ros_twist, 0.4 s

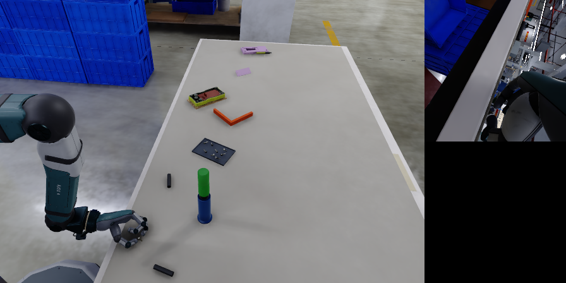R 118 -459 768, -43 -80 -42, 86 -50 8, 6, tips 18 31 107, 18 63 108, 6 43 74. Base. Camera -297 -730 1551, 74 10 -66, 14 -99 0

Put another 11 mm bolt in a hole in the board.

twist: {linear: {x: 0.001, y: 0.000, z: -0.010}, angular: {x: 0.00, y: 0.00, z: 0.00}}
gripper: {position: 0.007}
thumb: {thumb_x: 0.000, thumb_y: 0.000, thumb_z: 0.000}
index: {index_x: 0.000, index_y: 0.000, index_z: 0.000}
middle: {middle_x: 0.000, middle_y: 0.000, middle_z: 0.000}
cmd_vel: {linear: {x: 0.000, y: 0.000}, angular: {z: 0.000}}
